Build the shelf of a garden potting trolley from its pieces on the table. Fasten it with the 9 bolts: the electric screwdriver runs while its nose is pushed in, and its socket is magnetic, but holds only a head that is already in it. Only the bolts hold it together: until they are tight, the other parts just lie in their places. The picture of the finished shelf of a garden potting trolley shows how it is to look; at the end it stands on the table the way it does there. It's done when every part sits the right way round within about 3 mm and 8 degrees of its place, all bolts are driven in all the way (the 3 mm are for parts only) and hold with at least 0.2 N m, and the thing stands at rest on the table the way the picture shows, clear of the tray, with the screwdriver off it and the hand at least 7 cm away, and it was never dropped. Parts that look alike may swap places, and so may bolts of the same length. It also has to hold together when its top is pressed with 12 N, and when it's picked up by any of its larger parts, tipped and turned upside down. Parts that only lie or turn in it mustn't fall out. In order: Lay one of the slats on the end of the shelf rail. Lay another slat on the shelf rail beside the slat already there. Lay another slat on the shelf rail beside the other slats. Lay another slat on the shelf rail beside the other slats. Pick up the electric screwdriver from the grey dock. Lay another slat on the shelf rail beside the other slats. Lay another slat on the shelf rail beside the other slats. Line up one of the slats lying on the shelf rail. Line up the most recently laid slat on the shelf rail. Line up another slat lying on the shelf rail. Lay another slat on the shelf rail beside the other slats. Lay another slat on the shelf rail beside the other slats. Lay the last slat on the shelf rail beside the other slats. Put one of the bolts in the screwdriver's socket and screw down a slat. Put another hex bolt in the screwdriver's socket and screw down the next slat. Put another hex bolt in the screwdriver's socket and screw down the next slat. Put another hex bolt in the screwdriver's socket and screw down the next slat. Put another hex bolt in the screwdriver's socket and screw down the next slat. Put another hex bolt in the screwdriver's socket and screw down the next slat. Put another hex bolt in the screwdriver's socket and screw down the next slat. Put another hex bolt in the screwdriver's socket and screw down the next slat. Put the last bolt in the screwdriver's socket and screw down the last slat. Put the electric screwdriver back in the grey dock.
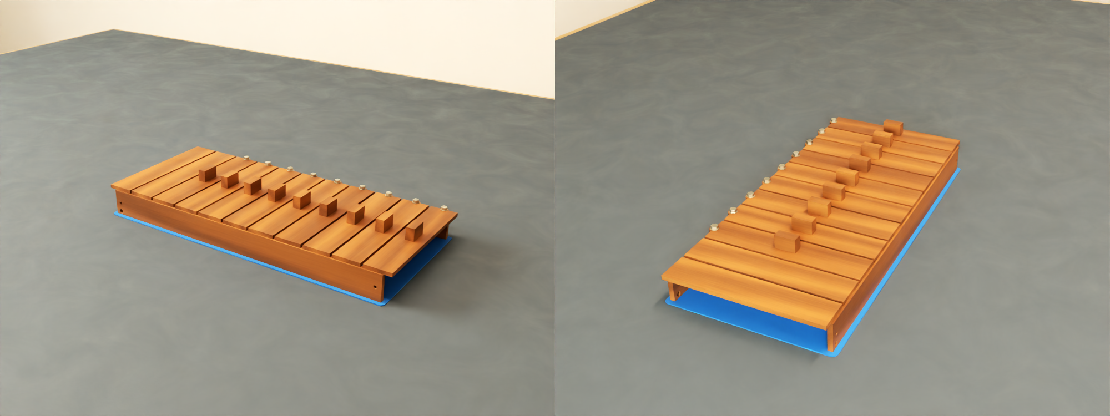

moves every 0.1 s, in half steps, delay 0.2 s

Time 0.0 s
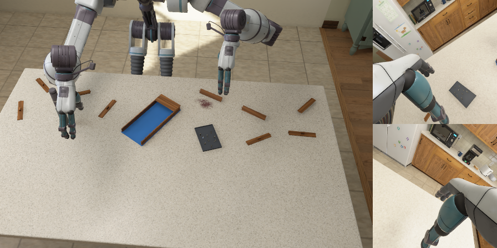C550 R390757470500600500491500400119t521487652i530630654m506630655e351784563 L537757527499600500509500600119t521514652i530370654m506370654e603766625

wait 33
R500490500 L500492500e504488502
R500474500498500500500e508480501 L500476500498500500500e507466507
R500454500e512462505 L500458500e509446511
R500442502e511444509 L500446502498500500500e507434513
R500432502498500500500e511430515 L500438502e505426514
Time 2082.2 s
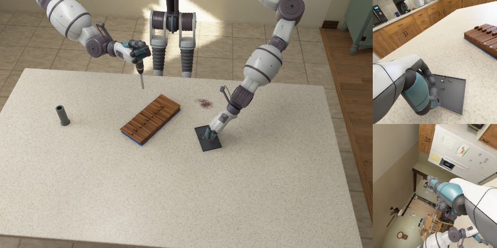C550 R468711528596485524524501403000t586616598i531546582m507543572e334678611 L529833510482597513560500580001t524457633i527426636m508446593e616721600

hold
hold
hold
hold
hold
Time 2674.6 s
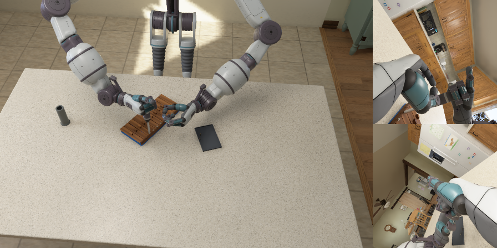C550 R471778518596495526526502403000t585617598i532544579m507542572e356710592 L470795511401486493494492600000t524453633i527430636m509446593e598757608

L497506512503498484500t500497500i500503500
L497504506503500490500t500501500i500501499
L496502504501500490500t500499499i500503498m500500498
L498504504501500490500m500500496
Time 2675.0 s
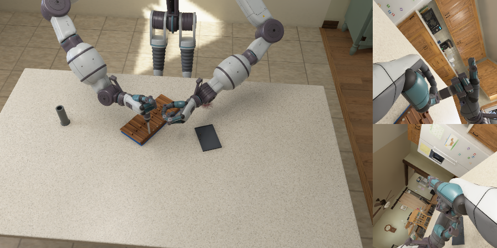C550 R471778518596495526526502403000t585617598i532544579m507543572e356710592 L469798514400502492492491599000t524451633i528434636m509446593e602759614

L489502509501500492500e480554548
L483496508501500492500m500500497
R498506500 L497504508501500490500m500500498
L509510511501498484500m500500498
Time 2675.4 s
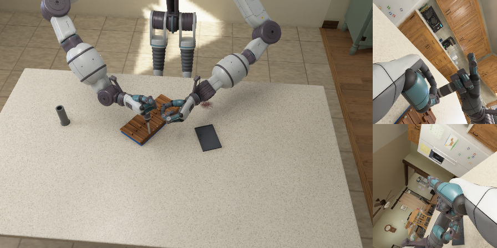C550 R471778518596495526526502403000t585617598i532544579m507542572e356710592 L467798516401509492492490599000t524452633i528435635m509446589e600766620

R500504500 L505510512502496480500
L499518516506494475500
R500506500 L494510519504496472500
L490512523505496465500
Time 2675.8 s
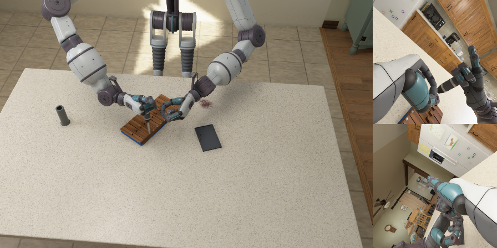C550 R471778518596495526526502403000t585617598i532544579m507543572e356710592 L468801518403522492489490599000t524452633i528435635m509445587e587786640

L488514523507496461500
L488514523507496461500
L486514525505498463500
L484514525505498461500
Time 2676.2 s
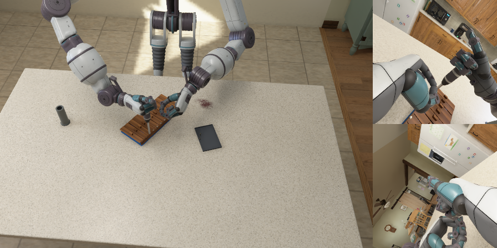C550 R471778518596495526526502403000t585617598i532544579m507542572e356710592 L467805523412547490483489598000t524452633i528435635m509446587e576794648

L484514525507498461500
L484516523507498461500
R498508500 L484516523507498461500
L482516526507498461500
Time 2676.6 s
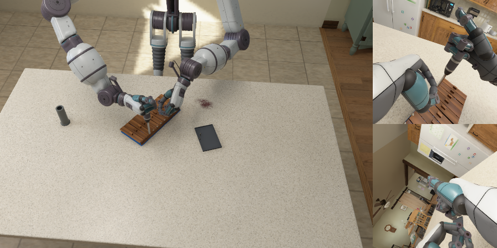C550 R471778518596495526526502403000t585617598i532544579m507542572e356710592 L466809529429569491478490597000t524452633i528435635m509446587e569797649

L484516525507498461500
L482516526507498461500
R500506502 L482518526507500461500e469496463
L480518526507500461500
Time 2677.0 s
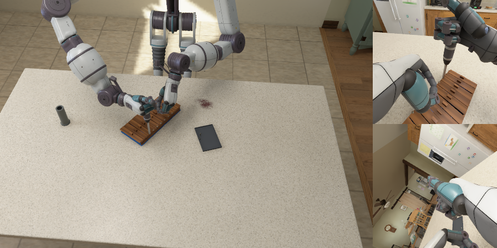C550 R471779518596495526526502403000t585617598i532544579m507542572e356711592 L464814535451587493473492596000t524452633i528435635m509446587e562798644

R500506500 L482520526507498461500
L482522526507498461500
L482522524507500461500
L484524519507500465500
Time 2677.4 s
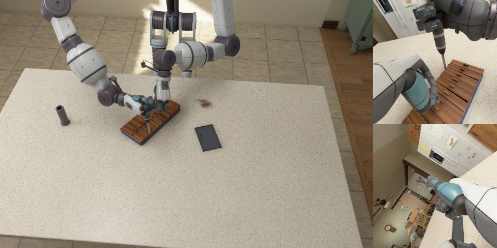C550 R471779518596495526526502403000t585617598i532544579m507542572e356711592 L462818541477597496469496595000t524452633i528435635m509446587e555797638

L487532515506500475500e474496476
R500508500e508508497 L493538509503500486500
L496536504501500492500
L496528500
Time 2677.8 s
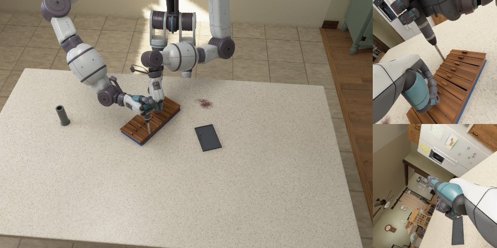C550 R471779518596495526526502403000t585617598i532544579m507543572e356711592 L460825545498600500467499595000t524452633i528435635m509446587e547797633

R498508502 L498524500
L500514500
hold
L500506500
